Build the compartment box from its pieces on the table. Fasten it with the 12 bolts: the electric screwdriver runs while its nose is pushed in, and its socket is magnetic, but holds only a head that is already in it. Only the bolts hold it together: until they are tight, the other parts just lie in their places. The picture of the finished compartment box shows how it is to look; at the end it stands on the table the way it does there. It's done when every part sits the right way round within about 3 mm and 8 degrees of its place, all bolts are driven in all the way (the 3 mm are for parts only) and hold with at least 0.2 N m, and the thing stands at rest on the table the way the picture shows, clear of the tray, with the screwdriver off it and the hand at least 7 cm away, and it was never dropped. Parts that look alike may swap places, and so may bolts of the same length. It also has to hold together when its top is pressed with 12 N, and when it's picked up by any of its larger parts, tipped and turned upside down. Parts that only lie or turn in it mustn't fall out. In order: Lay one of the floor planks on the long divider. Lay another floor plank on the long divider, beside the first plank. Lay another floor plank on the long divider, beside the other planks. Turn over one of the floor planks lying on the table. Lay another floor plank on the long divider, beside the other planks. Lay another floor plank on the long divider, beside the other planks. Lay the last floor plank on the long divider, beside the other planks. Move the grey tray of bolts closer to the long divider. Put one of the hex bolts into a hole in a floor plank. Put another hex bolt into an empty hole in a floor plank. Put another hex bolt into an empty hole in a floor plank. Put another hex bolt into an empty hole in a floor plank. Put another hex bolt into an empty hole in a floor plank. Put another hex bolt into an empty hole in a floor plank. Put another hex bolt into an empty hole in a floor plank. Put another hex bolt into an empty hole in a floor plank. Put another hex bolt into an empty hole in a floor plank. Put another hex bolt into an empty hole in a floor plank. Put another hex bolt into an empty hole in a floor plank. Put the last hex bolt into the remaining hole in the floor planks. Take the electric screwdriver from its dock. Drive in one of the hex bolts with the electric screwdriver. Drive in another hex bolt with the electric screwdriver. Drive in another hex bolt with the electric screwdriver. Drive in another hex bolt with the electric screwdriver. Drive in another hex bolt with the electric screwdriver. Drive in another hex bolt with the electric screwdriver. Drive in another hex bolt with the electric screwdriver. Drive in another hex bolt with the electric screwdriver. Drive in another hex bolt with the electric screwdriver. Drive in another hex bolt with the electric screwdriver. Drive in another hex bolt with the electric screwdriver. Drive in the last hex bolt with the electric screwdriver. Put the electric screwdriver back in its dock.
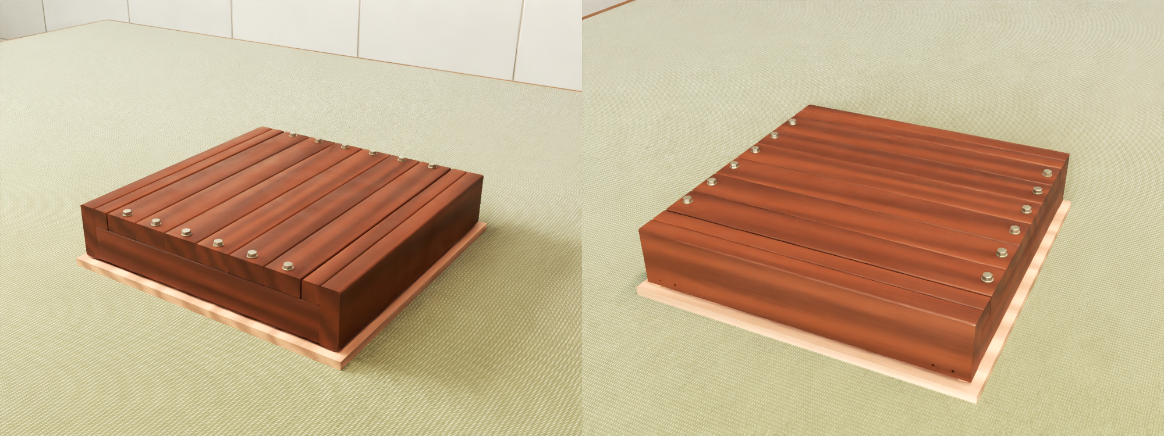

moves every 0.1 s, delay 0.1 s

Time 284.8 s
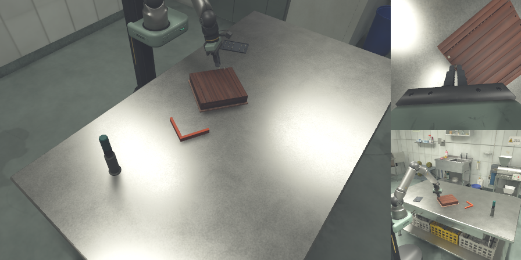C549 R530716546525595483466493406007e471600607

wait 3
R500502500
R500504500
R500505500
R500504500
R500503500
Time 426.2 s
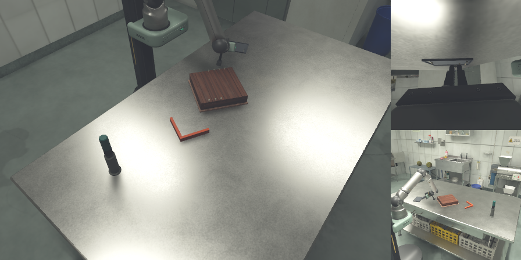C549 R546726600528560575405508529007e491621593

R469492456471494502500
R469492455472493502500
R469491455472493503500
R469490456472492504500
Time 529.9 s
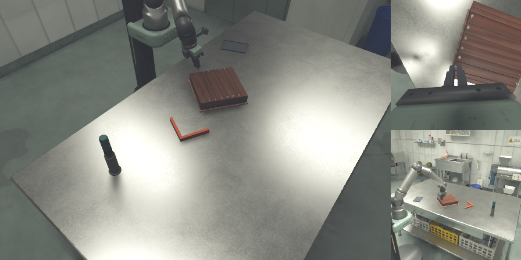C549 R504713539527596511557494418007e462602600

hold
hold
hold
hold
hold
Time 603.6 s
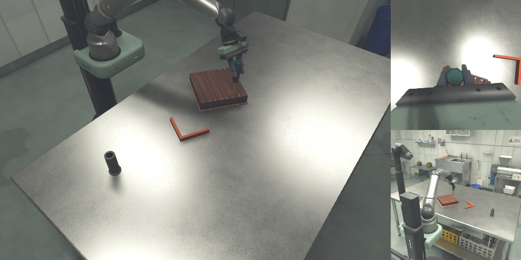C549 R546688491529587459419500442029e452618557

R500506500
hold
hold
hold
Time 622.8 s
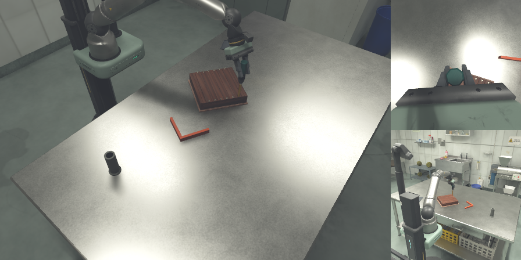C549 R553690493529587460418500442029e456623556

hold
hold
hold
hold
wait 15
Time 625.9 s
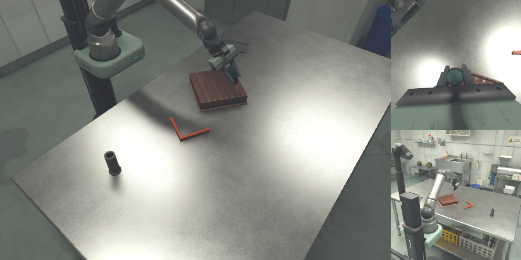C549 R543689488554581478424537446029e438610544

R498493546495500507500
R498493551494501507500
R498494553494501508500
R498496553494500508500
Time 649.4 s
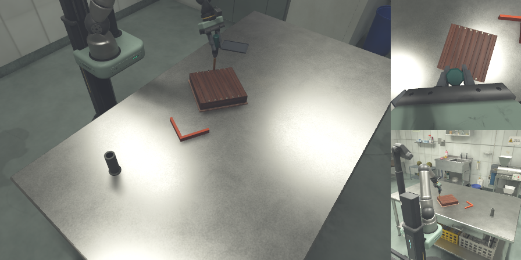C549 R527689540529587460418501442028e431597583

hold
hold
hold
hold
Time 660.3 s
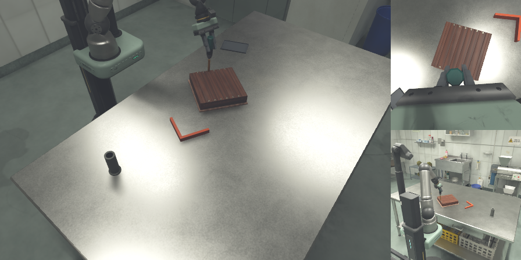C549 R520689539529587460419500442028e427594582

hold
R500505500
hold
hold
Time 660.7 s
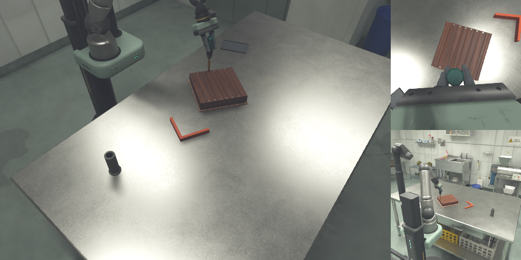C549 R520689539529587460419500442028e427595582

hold
hold
hold
R500505500
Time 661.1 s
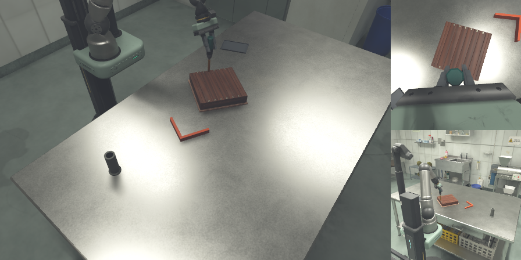C549 R520689539529587460419500442028e427595582

hold
hold
hold
hold
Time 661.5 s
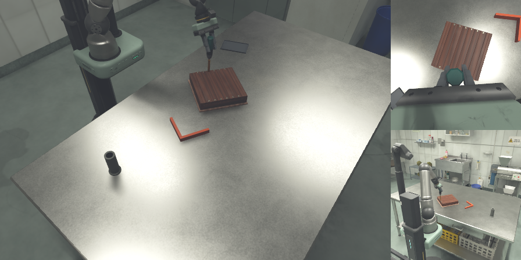C549 R520690539529587460419500441028e427594582

hold
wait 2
R501504501499500502500
R506503505495501506500
R512502509492501511500e523514508
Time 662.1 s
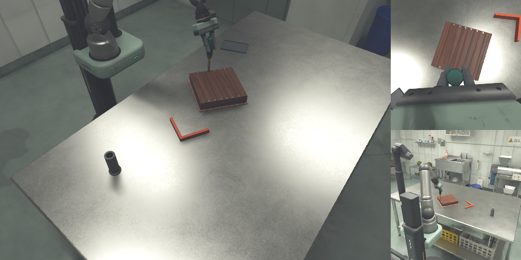C549 R521689539529587459419499442028e427595582

R515504511490500514500
R515507511490500515500
R514507511490499514500
R512505509491499512500
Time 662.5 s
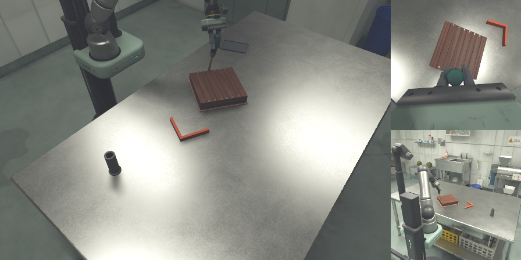C549 R527690543511584447420476444028e439603587

R506497504
R499490500500500500500
R488486495504500494500
R479490491508499489500
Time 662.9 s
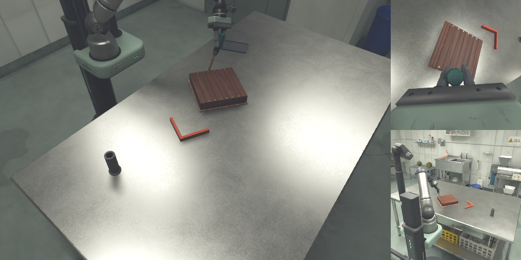C549 R530689545503581441424464446028e444607589

R471490486511500485500
R469490485512500484500
R474493487510500487500
R481496491507500491500
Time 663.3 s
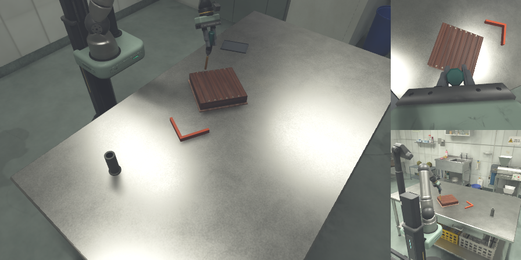C549 R518685540522586454419489442028e426594583

R490498496
R497498499501500499500
hold
hold
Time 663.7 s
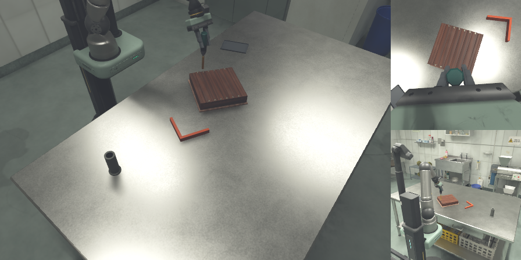C549 R513684537529587460419500442028e418591580

hold
R500500500
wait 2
R500501500
R501505499
R502507498
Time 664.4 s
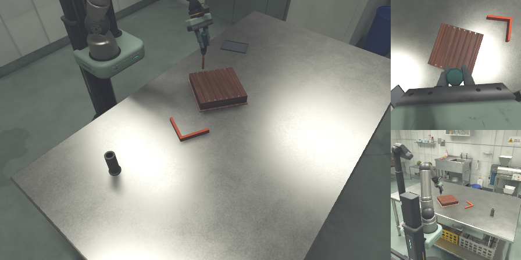C549 R513684537529587460419500442028e418591580

R501508499
R500507500
R500507500
R500508500
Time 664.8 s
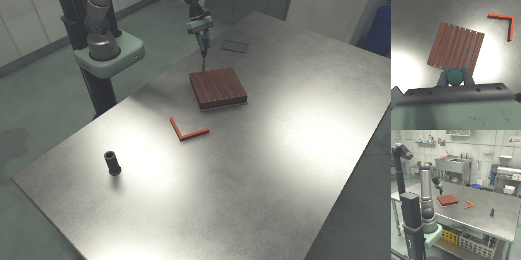C549 R514687537529587460419500442028e420591580

hold
hold
hold
hold
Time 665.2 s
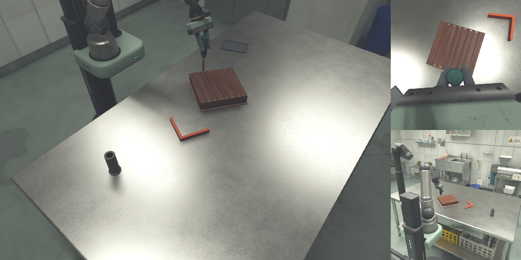C549 R514687537529587460419500442028e421592580

hold
R500504500
R500505500
hold
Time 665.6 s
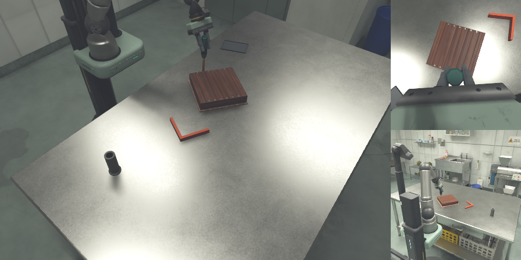C549 R514688537529587460419500442028e421592580

hold
hold
hold
hold
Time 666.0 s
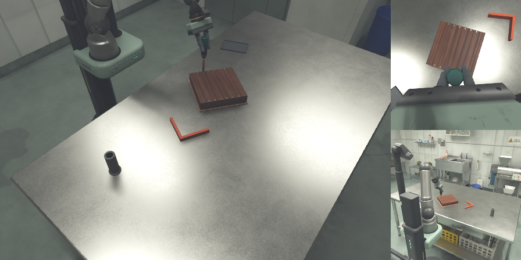C549 R514688537529587460419500442028e421592580

hold
hold
hold
hold
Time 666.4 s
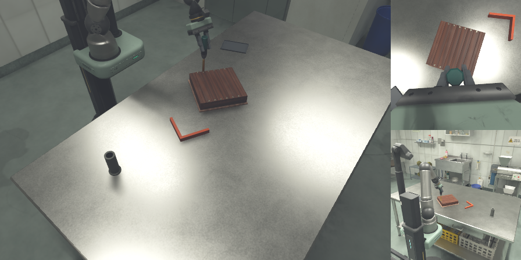C549 R514688537529587460419500442028e421592580

hold
R500504500
hold
hold
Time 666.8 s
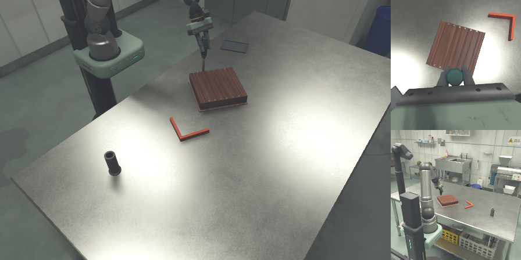C549 R514688537529587460419500442028e421592580

R500504500
hold
hold
R500504500
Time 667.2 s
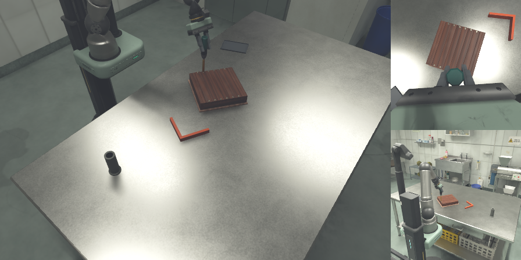C549 R514688537529587459419500442028e421592580

hold
hold
hold
hold
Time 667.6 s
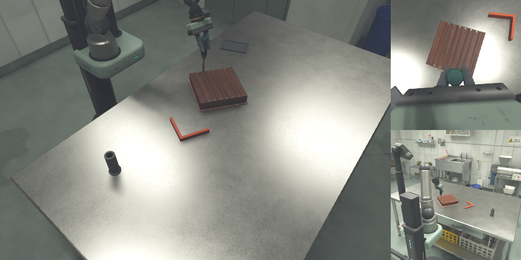C549 R514688537529587459419500442028e421592580

hold
hold
hold
R500504500
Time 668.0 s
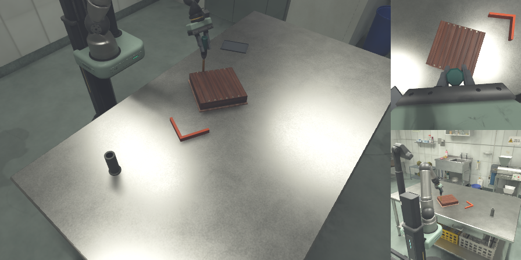C549 R514689537529587459419500442028e421592580

hold
hold
R500504500
hold
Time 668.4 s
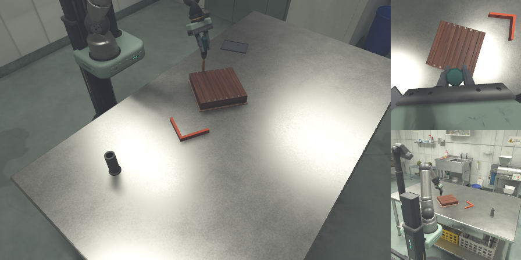C549 R514689537529587459419500442028e421592580

hold
R500504500
hold
hold
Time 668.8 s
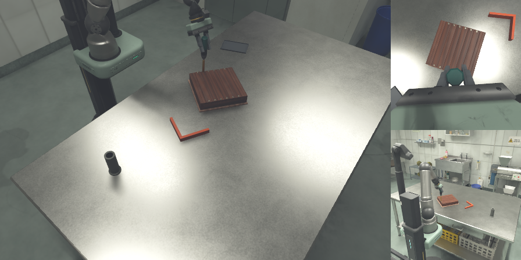C549 R514689537529587459419500442028e421592580

R500504500
hold
R500505500
hold
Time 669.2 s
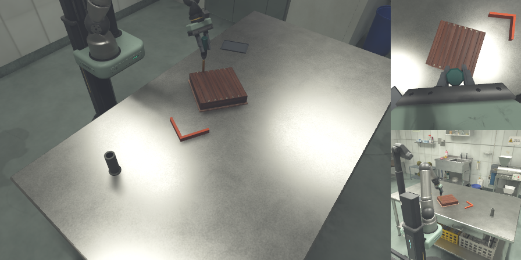C549 R514689537529587459419500442028e421592580

hold
hold
hold
hold
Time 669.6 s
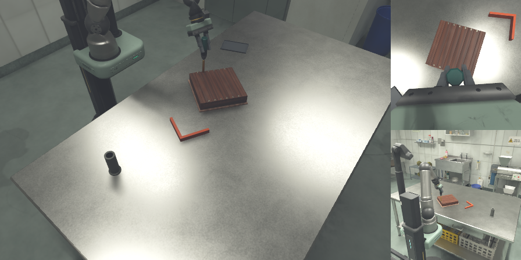C549 R514689537529587459419500442028e422592580

hold
R500504500
hold
R500505500
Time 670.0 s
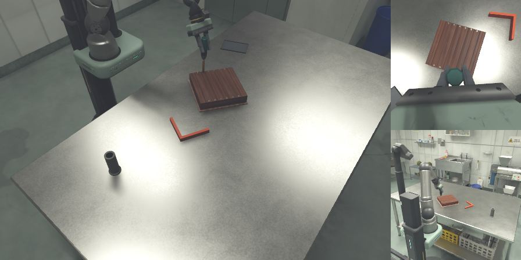C549 R514689537529587459419500442028e422592580

hold
R500504499
hold
hold
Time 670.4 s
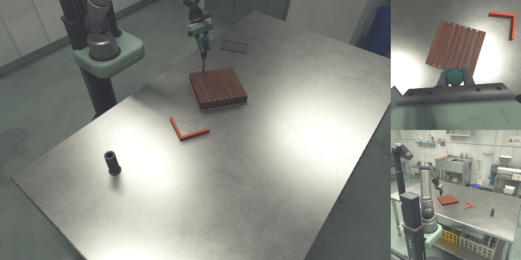C549 R514690537529587460419500442028e422592580

hold
hold
R500505500
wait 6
Re502501495
hold
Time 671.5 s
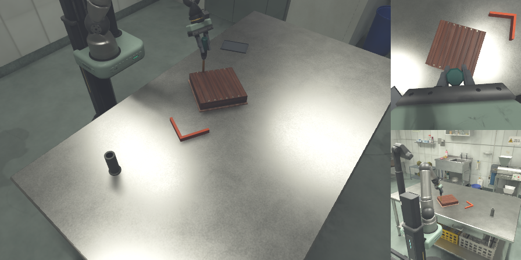C549 R514690537529587459419500442028e422592580

hold
hold
hold
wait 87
R502503501499500502500
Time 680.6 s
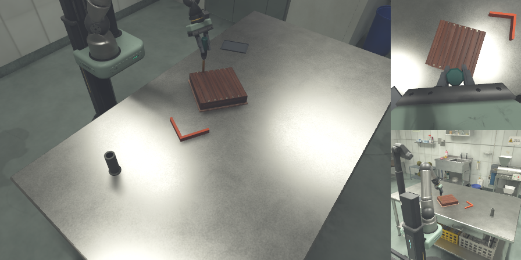C549 R514690537529587459419500442028e422592579

R508502505496500507500
R513503509492500511500
R515505512490500514500
R515506511490500514500
